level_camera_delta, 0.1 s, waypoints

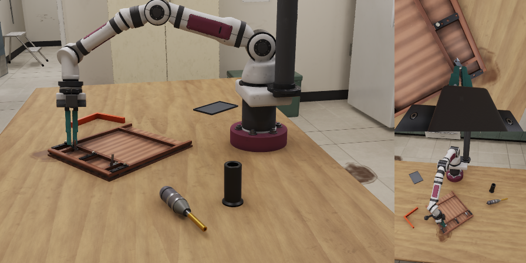R -373 458 1268, -3 97 -23, -95 -9 -29, 5. Camera 1254, -1 33 95, 100 2 0

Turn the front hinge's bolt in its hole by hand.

R502513497501497500495
